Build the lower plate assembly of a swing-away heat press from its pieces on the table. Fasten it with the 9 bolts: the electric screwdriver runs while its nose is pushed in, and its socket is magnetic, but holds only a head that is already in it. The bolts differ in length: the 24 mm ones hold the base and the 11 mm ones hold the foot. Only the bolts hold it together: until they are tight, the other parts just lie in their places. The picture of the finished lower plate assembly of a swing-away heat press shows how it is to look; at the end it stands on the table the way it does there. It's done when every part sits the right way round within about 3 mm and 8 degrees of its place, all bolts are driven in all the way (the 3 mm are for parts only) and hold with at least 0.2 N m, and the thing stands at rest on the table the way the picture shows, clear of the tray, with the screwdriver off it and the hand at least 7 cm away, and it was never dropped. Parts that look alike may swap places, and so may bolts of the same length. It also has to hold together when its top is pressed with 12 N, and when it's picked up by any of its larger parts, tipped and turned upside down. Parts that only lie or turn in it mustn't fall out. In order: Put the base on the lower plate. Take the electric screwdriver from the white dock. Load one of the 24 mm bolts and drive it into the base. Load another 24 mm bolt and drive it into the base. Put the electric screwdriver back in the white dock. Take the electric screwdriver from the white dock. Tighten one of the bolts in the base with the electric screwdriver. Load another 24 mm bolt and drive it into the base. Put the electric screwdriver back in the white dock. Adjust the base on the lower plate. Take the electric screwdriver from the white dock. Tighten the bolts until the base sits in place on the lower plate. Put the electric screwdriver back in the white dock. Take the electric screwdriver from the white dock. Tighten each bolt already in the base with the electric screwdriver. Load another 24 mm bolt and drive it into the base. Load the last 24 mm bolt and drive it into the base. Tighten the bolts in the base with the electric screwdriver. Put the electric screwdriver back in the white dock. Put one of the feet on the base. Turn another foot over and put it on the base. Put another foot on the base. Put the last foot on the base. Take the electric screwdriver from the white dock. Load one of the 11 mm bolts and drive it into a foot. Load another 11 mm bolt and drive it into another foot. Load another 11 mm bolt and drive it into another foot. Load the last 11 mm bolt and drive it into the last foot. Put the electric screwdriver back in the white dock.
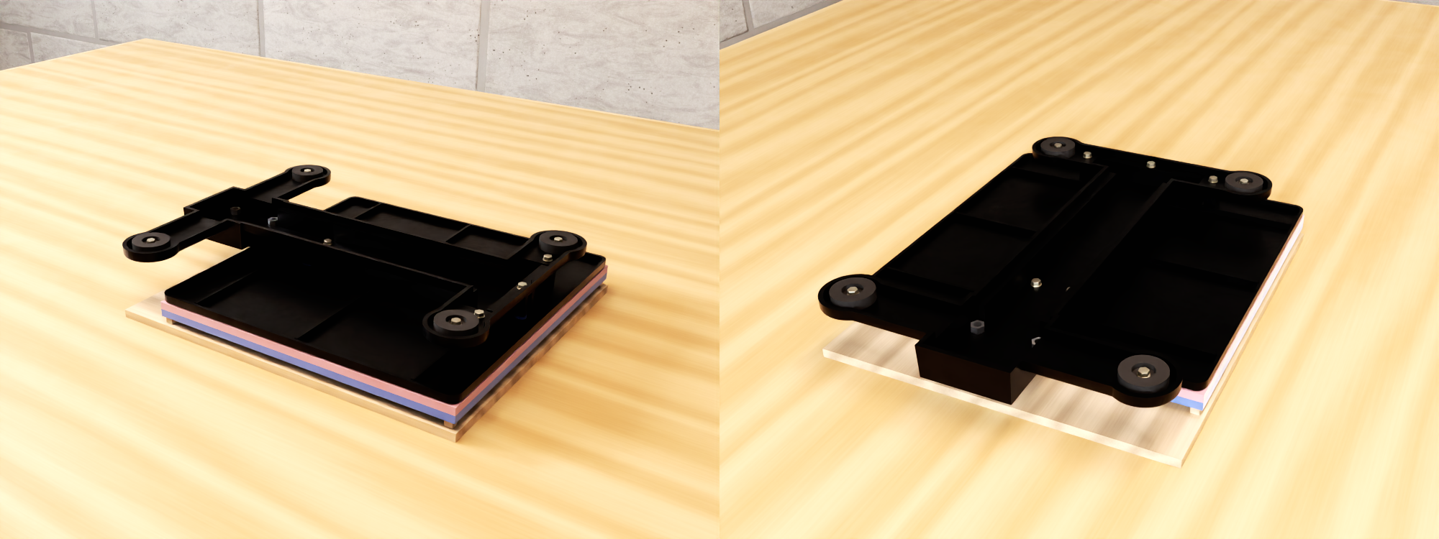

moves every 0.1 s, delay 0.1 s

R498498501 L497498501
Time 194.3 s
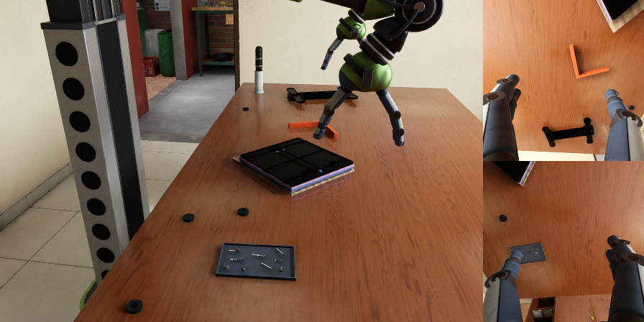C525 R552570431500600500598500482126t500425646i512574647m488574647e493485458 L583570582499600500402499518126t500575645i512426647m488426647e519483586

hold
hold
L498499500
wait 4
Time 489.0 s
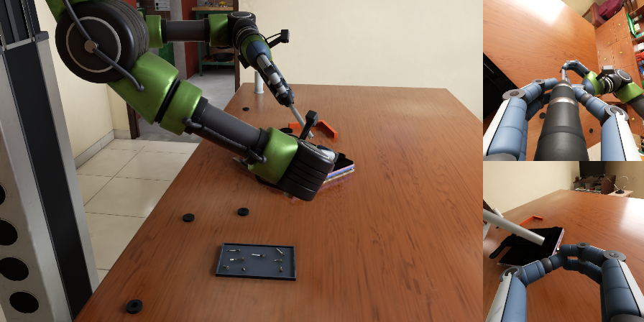C525 R537587446554535577578515439000t500497628i512504630m488504630e451520392 L520560466549566443462458418020t500520644i512483646m488483646e414522501

L498499501529542465500
L499498500529542465500
L499499500529542465500
L499498500529542465500
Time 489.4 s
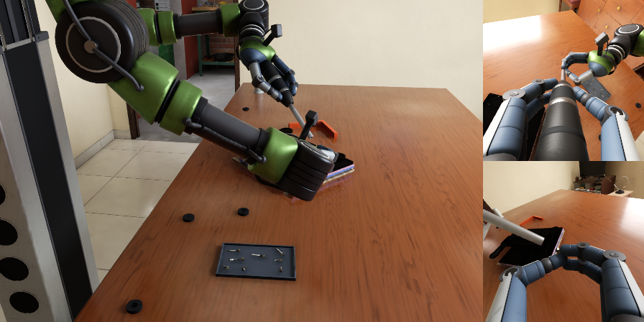C525 R537587446554535577578515439000t500497628i512504630m488504630e451520392 L520560466549566442421504438020t500520644i512483646m488483646e420523502

L498498500529542465500
L499498500529542465500
L498498500529541465500
L498499500529541465500
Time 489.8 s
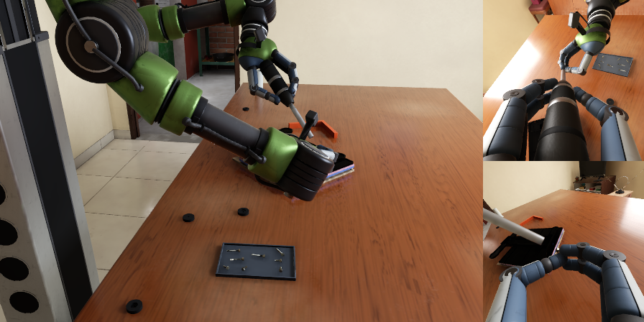C525 R537587446554534577578515439000t500497628i512504630m488504630e451520392 L520560466547566441414549485020t500520644i512483646m488483646e422523503

L498499500529541465500
L498499500530541465500
L499498501528539467500
L499498501520528476500
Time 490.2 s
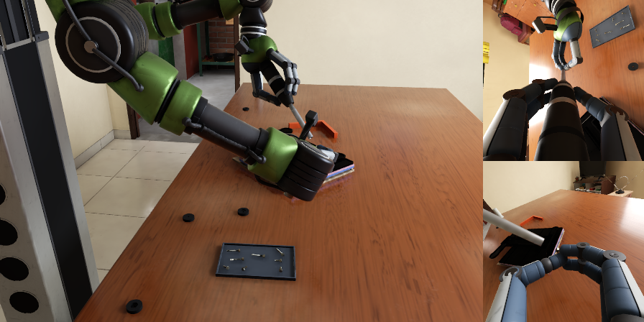C525 R537587446554534577578515439000t500497628i512504630m488504630e451520392 L520560466546566441443573537020t500520644i512484646m488483646e419523504

hold
hold
L499499500502502498500i500522490
L499499500
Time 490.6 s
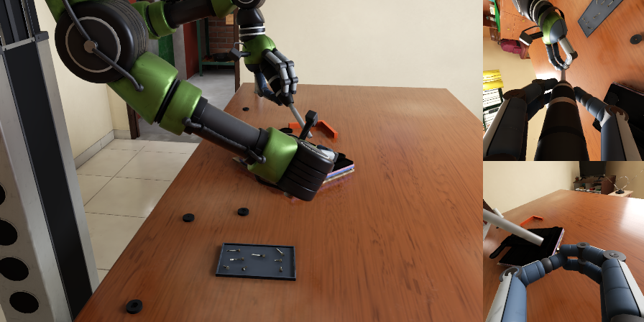C525 R537587446554534577578515439000t500497628i512504630m488504630e451520392 L520560466546567441457574551020t500520644i512484646m488483646e417522505

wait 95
Lt500469483
hold
hold
hold
hold
hold
hold
hold
hold
hold
hold
hold
hold
hold
hold
hold
hold
hold
hold
hold
L500502500
L501506499
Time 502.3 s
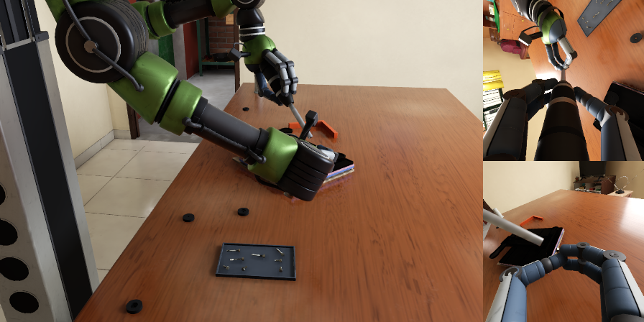C525 R537587446554534577578515439000t500497628i512504630m488504630e451520392 L520560466546567442458574552020t500520644i512484646m488483646e417522505

L503509497
L504509494
L504507494
L504504495
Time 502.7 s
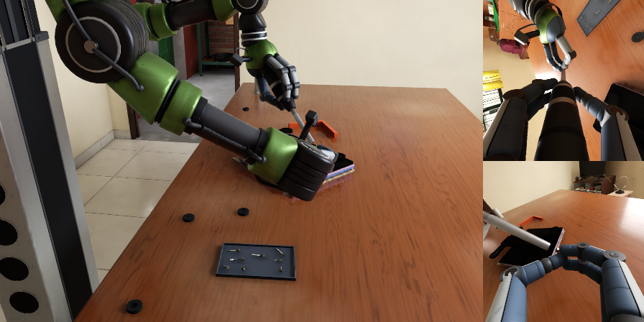C525 R537587446554535577578515439000t500497628i512504630m488504630e451520392 L521563465546567442457574552020t500520644i512484646m488483646e419523505

L502503497
L501501498
L499501498498497502500
L499500499495493506500
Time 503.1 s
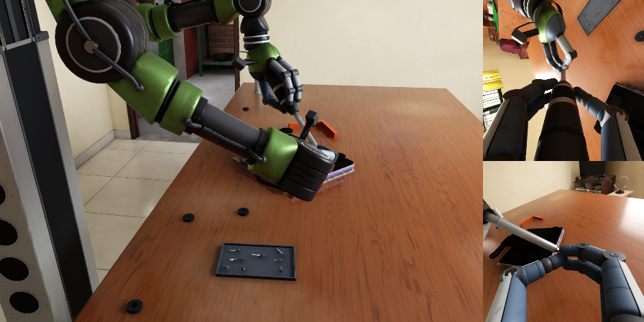C525 R537587446554534577578515439000t500497628i512504630m488504630e451520392 L522564464546567442457574552020t500520644i512484646m488483646e419523505

L499500499488483514500
L499500500482473523500
Ri500498499 L500500500476466530500
L500499500474463533500
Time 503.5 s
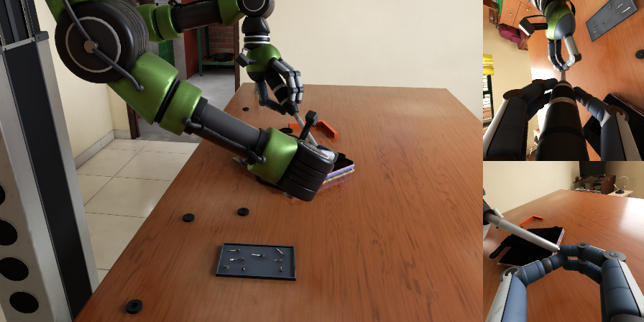C525 R537587446554534577578515439000t500497628i512504630m488504630e451520392 L522565463547566442434570526020t500520644i512484646m488483646e422523504

L499499500473461534500
L499499500473461535500
Rt500500501i500499499m500498499 L499499500472461535500
Rt500501500 L499499500472461535500
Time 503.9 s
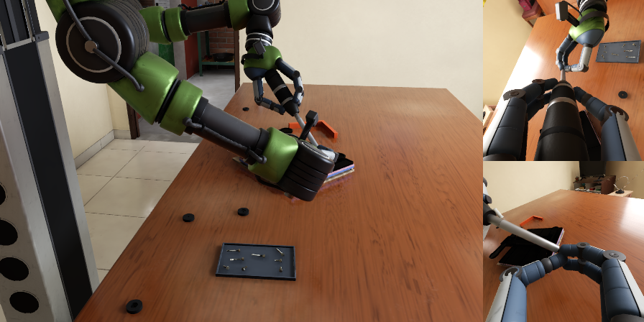C525 R537587446554534577578515439000t500497628i512504631m488504630e451520392 L522565463547566442412542476020t500520644i512484646m488483646e425523503

L499499501472460535500
L499498500472460535500
L499499500472460534500
L499499500472460534500
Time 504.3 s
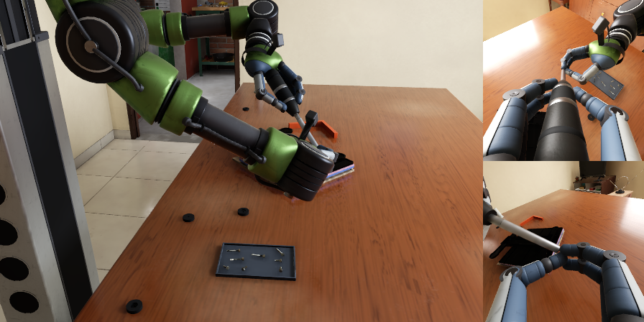C525 R537587446554535577578515439000t500497628i512504631m488505631e451520392 L523565463548567443425496434020t500520644i512484646m488483646e423523503

L498499501472460534500
L498499501472460534500
L499499501472460534500
L499499500472460534500
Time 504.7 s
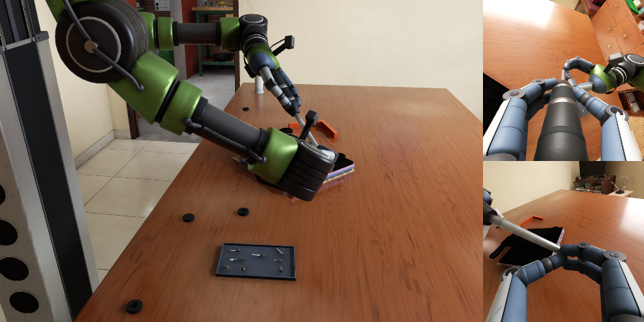C525 R537587446554535577578515439000t500497629i512504631m488505631e451520392 L523565463548567443468453418020t500520644i512484646m488483646e416522502

L499499500472460535500
L499499500472460534500
L499500500472460534500
L498500500473461533500
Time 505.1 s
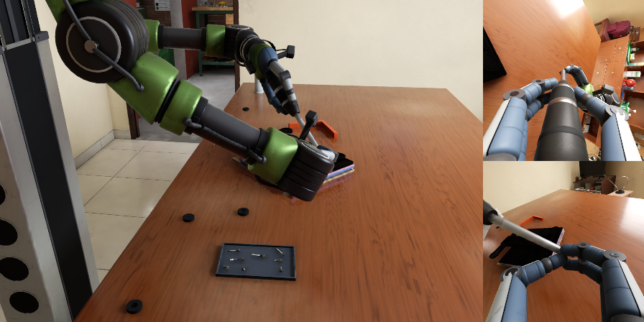C525 R537587446554535577578515439000t500497628i512504631m488505631e451520392 L523565463547567443524428435020t500520644i512484646m488483646e408521502

hold
L498499500494490508500t500469484
L499499499502502498500
L500500499505506495500
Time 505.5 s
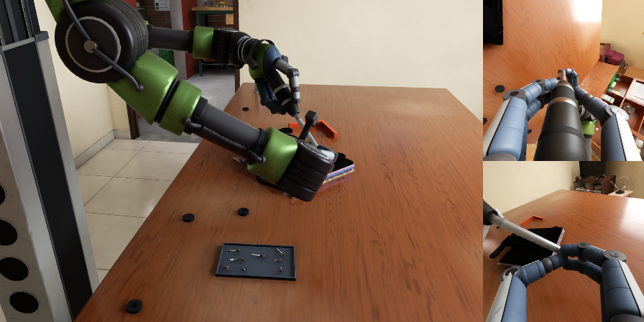C525 R537587446554534577578515439000t500497628i512504631m488505631e451520392 L523565463547567443547426452020t500520644i512483646m488483646e404520503

L500500500504505496500
hold
R499498500
hold
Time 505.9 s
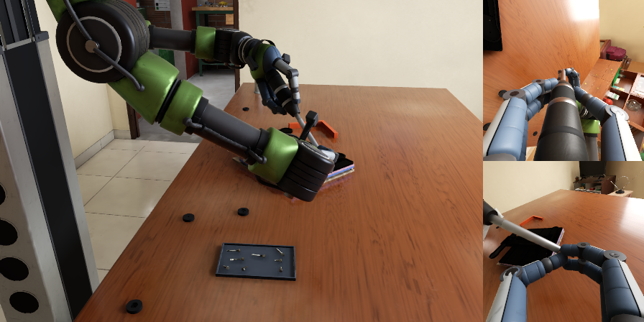C525 R537587446554534577578515439000t500497628i512504631m488505631e451520392 L523565463547567443543426448020t500520644i512484646m488483646e405520502

hold
hold
hold
hold
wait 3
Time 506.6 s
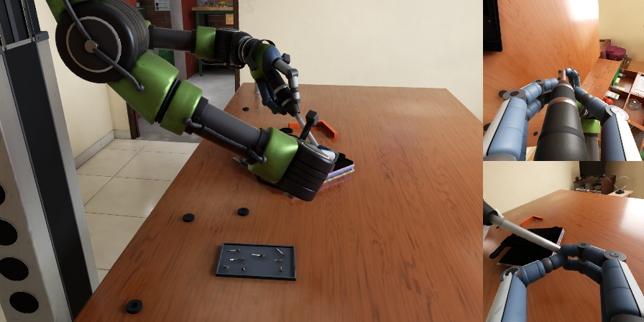C525 R537587446554534577578515439000t500497628i512504631m488505631e451520392 L523565463547567443542426448020t500520644i512484646m488483646e405520502

Rt500499500
R499499500
Ri500499499
R500500499
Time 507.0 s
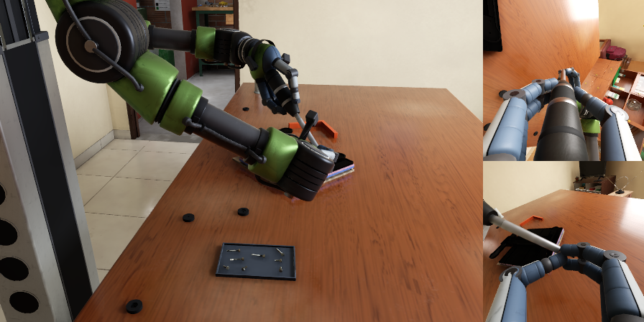C525 R537587446554534577578515439000t500496628i512504631m488505631e451520392 L523565463547567443542426448020t500520644i512484646m488483646e405520502

hold
R500501498
R500502498
R501502498
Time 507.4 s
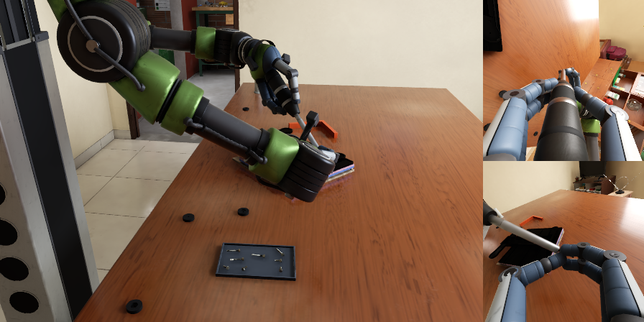C525 R537587446554534577578515439000t500495629i512504631m488504630e451519392 L523565463547567443542426448020t500520644i512484646m488483646e405520502

R501503497
R501503497t500502500
R501503497t500501500m500499500
R501502498t500502500
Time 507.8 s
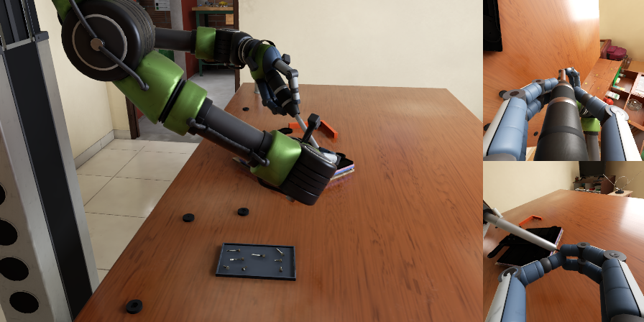C525 R538588445554534577578515439000t500495629i512504630m488504631e454519392 L523565463547568443542426447020t500520644i512483646m488483646e405520502

R501502499t500502499
R501501499
hold
hold
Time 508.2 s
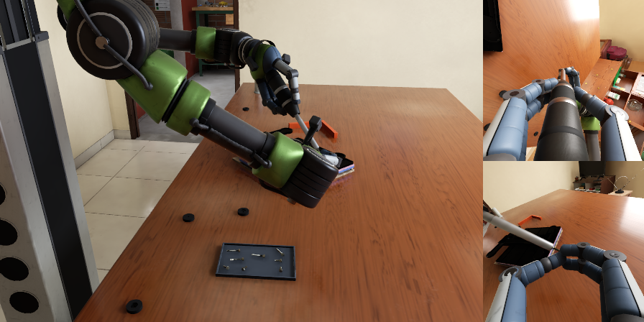C525 R539589444554534577578515439000t500495629i512504630m488504631e455518392 L523565463547568443543426447020t500520644i512483646m488483646e405520502

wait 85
Lm500525488
hold
hold
hold
hold
hold
hold
hold
hold
hold
hold
hold
hold
hold
hold
hold
hold
hold
hold
hold
hold
hold
hold
hold
hold
hold
hold
hold
hold
hold
hold
hold
hold
hold
hold
R499500500t500501499m500499499
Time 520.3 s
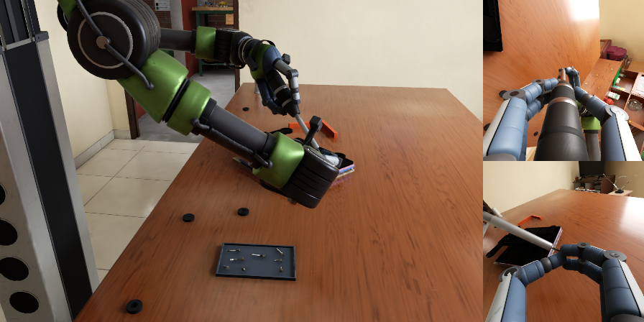C525 R539589444554534577578515439000t500495629i512504631m488504631e455518392 L523565463547568443543426447020t500520644i512483646m488483646e405520502

Rt500498500i500501500m500501499
Rt500495500i500504500m500504499
Rt500494500i500505500m500505500
hold
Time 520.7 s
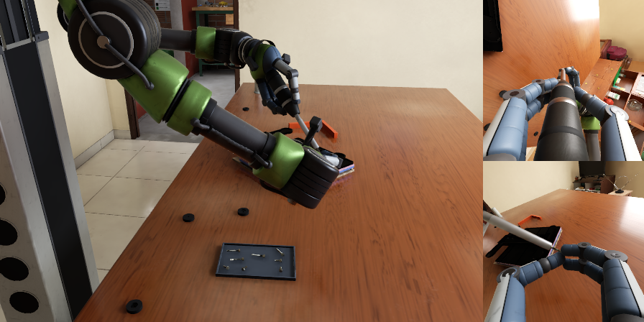C525 R539589444554534577578515439000t500491629i512507630m488507630e455518392 L523565463547568443543426447020t500520644i512483646m488483646e405520502

hold
Rt500498500i500503500m500503500
Rm500502500
R498499499t500498500i500503500m500503500 L498498501
R497498498t500498500 L497497502
R496497496t500498500i500502500 L497495503
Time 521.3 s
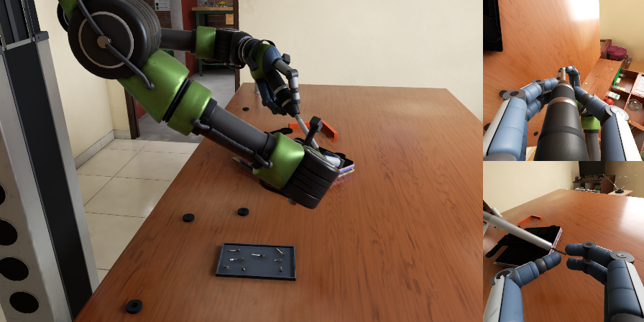C525 R539589444554534577578515439006t500488629i512511630m488511631e455518392 L523565463547568443543426447020t500520644i512483646m488483646e405520502

R495496493 L499493505
R492496489 L503492508
R490496484499500500500 L509491510
R486497480497501502500 L515491512
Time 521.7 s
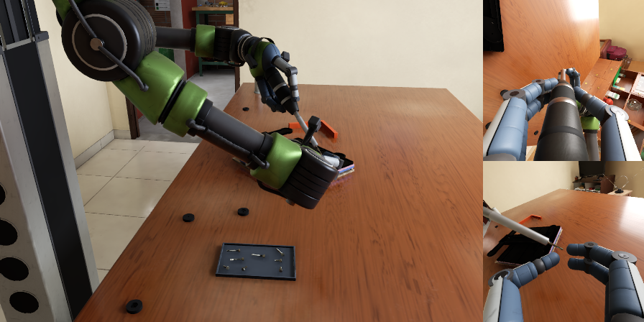C525 R537588442554535577578515439010t500486629i512513630m488513631e452519391 L523563465547568443543426447020t500520644i512483646m488483646e405520502

R480499475494501506500 L520492514501500500500
R474502472489502510500 L522493519503500500500
R467505469484504515500 L520495525506501501500
R462508468479506520500 L515497533510501502500
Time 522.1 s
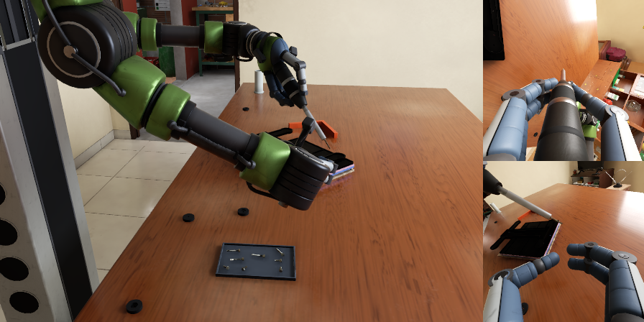C525 R531589434552544573576516437010t500486629i512513630m488513631e441522391 L529561470547568444542427446020t500520644i512483646m488483646e412522501

R458510467476508524500 L507501541514502503500
R457512467474510527500 L501503548517503504500
R457513468473512528500 L496504553520503506500
R458513468473513529500 L494505556521503508500
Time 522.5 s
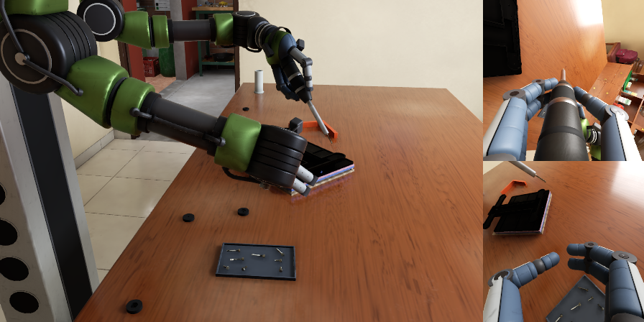C525 R520592425544569558568517428010t500486629i512513630m488513631e429523392 L532562480544576452543435437020t500520644i512483646m488483646e416522500

R459513469473514529500 L492506558522503511500
R462513471474515528500 L492506558522504513500
R464514472475515527500 L492506558523504515500
R468515475477515524500 L493506557522503517500
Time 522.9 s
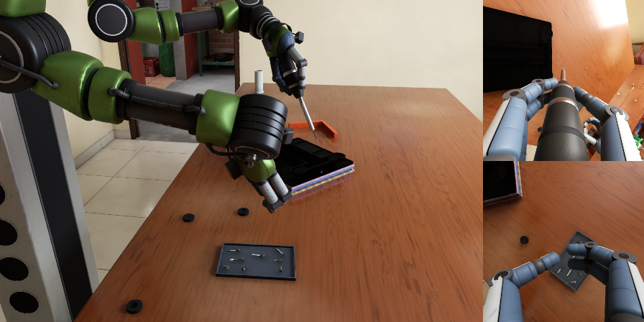C525 R506598413523594526550511414010t500486629i512513630m488513631e420523393 L530564500533590471546458422020t500520644i512484646m488483646e423523501

R473517479480513520500 L493506557521502519500
R480518484485510515500 L494508553519502519500
R486518490490506510500 L495510546517501518500
R491516494494504506500 L495514537514501515500
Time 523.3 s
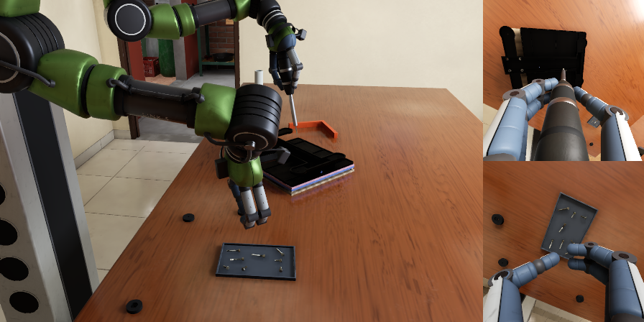C525 R498603406504600504536502407010t500486629i512513630m488513631e420523393 L527567518514599490549484414020t500520644i512484646m488483646e433523505

R495512497 L496517526510501512500
R497508498 L497519517506501508500
L498518509
R498502500 L498516504502500502500
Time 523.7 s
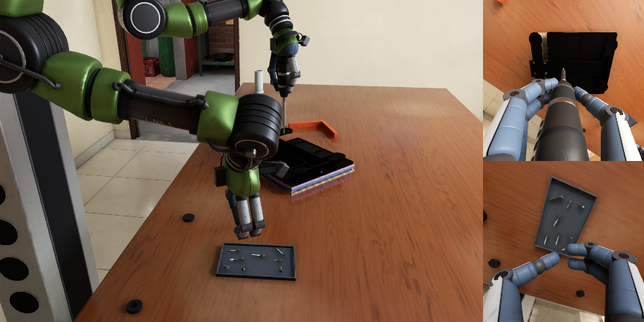C525 R496607405500600500534500406010t500486629i512513630m488513631e420523393 L526573527501600500549500413020t500520644i512484646m488483646e438522508

L499512501
L499507499
L499503499
hold
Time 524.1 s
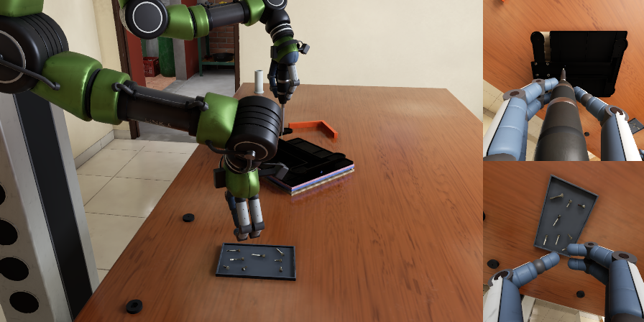C525 R496607405500600500534500406010t500486629i512513630m488513631e420523393 L526577527500600502550501413020t500520644i512484646m488483646e438522508

hold
hold
hold
hold
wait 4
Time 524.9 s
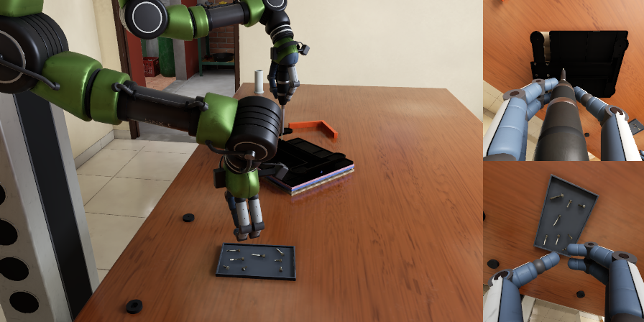C525 R496607405501600500534500406010t500486629i512513630m488513631e420523393 L526578527500600502550501413020t500520644i512484646m488483646e438522508

hold
hold
hold
hold
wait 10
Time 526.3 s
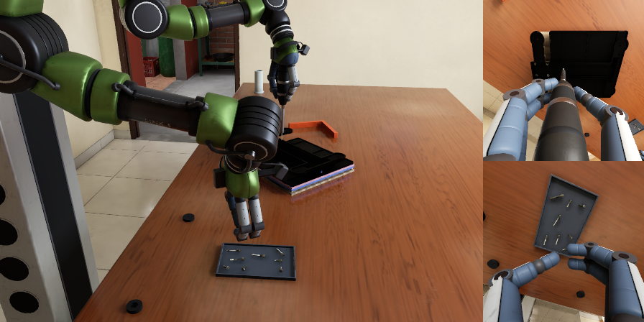C525 R496607405501600500534500406010t500486629i512513630m488513631e420523393 L526578527500600502550501413020t500520644i512484646m488483646e438522508

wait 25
L500499499
L501501499
L502503498
L502505498
L502507498
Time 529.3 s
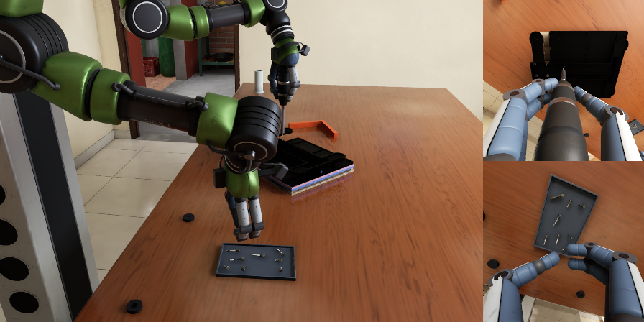C525 R496607405501600500534500406010t500486629i512513630m488513631e420523393 L526578527500600502550501413020t500520644i512484646m488483646e438522508

L501507498
L501505499
L500503499
hold
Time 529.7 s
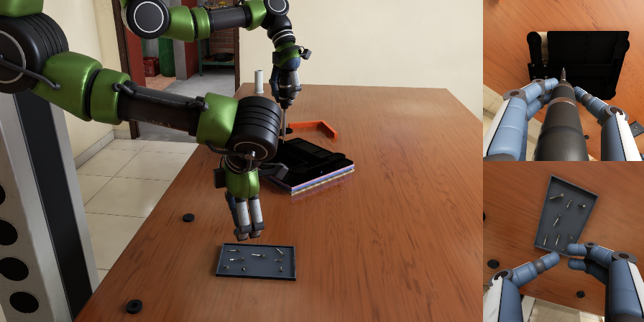C525 R496607405501600500534500406010t500486629i512513630m488513631e420523393 L527581527500600502550501413020t500520644i512484646m488483646e439522508

hold
hold
hold
hold
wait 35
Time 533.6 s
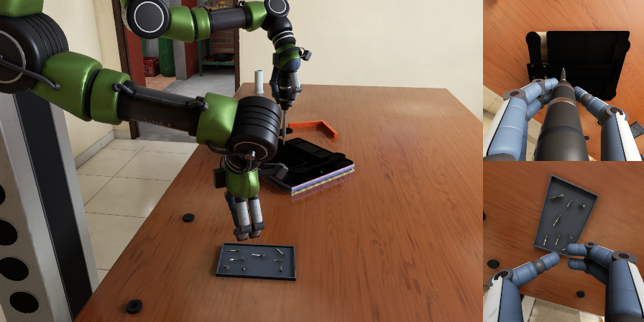C525 R496607405501600500534500406010t500486629i512513630m488513631e420523393 L527581527500600502550501413020t500520644i512484646m488483646e439522508

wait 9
L499500500
L498501500
L498503500
L499504500
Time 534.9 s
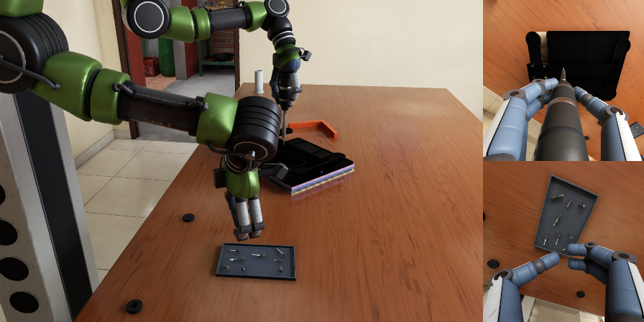C525 R496607405501600500534500406010t500486629i512513630m488513631e420523393 L527582527500600502550501413020t500520644i512484646m488483646e439522508

L499504500
L499503500
L499502499
L500501499
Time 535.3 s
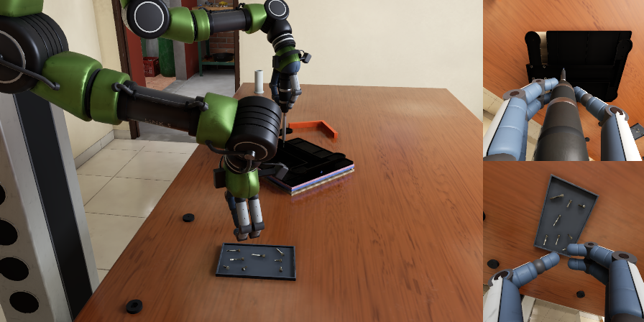C525 R496607405501600500534500406010t500486629i512513630m488513631e420523393 L527583527500600502550501413020t500520644i512484646m488483646e439522508

L500500500
L499499500
L498499500
hold
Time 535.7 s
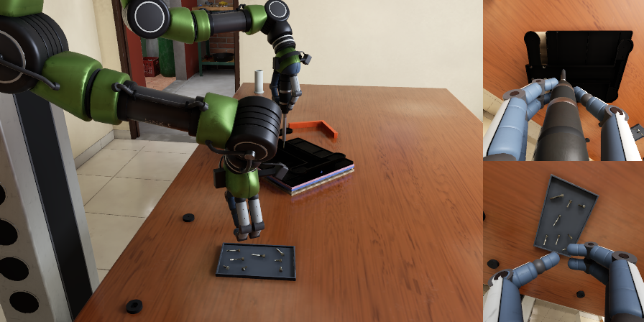C525 R496607405500600500534500406010t500486629i512513630m488513631e420523393 L527584527500600502550501413020t500520644i512484646m488483646e439522508

L498499499
L499499499
hold
L500499499
L500499500
L499499501
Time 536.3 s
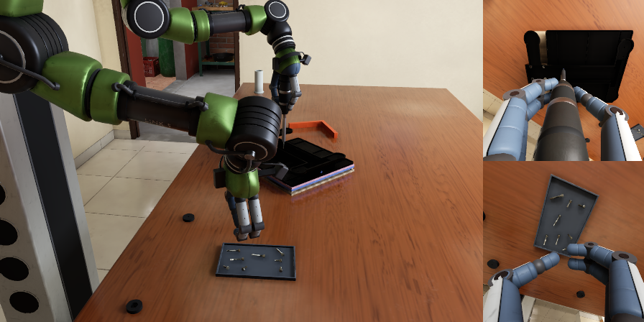C525 R496607405501600500534500406010t500486629i512513630m488513631e420523393 L527584527500600502550501413020t500520644i512484646m488483646e439522508

hold
L497499500
L498499499
L499499498
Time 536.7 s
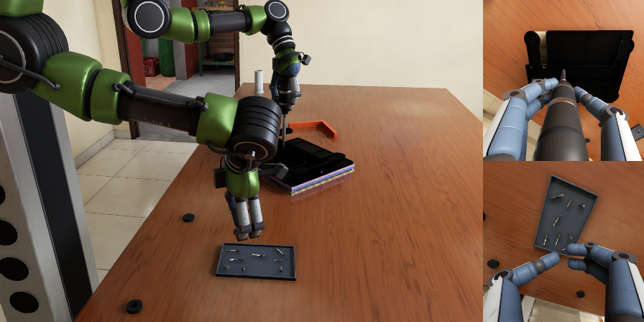C525 R496607405501600500534500406010t500486629i512513630m488513631e420523393 L527584527500600502550501413020t500520644i512484646m488483646e439522508

hold
L500499499
L500499500
L499500501
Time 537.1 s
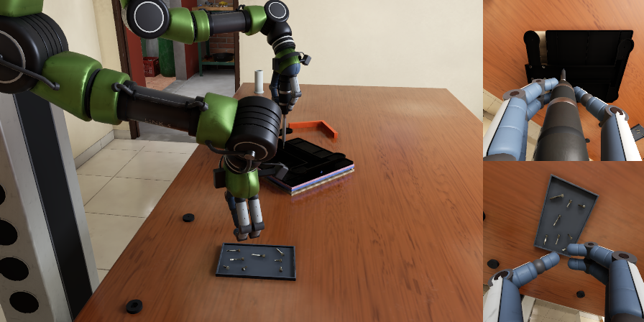C525 R496607405501600500534500406010t500486629i512513630m488513631e420523393 L527584527500600502550501413020t500520644i512484646m488483646e439522508

hold
hold
L499500500
hold
